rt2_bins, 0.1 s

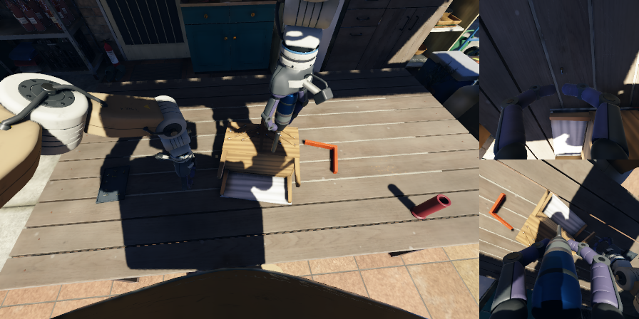R 427 -96 343, 1 0 -100, -50 87 0, 22, tips 0 -20 145, 0 19 146. L 437 170 52, 0 0 -100, 99 -12 0, 8, tips 0 12 130, 0 -12 130. Base. Head 0 55. Camera 91 1 676, 57 0 -82, 0 -100 0

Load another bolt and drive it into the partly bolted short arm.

0 128 128 128 128 128 128 240 128 128 128 128 128 128 129 128 122 128 128 128 239 128 128 128 128 128 128 128 128 128 128 128
